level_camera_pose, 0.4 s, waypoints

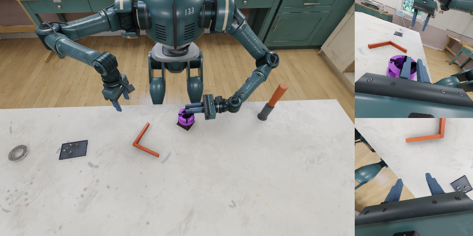R -246 581 474, 0 100 0, -31 0 -95, 60. L 43 636 480, -99 12 -2, -3 -8 100, 15. Base. Camera 724, -1 83 56, 100 1 0
R439645368500600500469500405060 L511659370401512498497492600015 B500500500

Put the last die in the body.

L511660370401511498497492600000
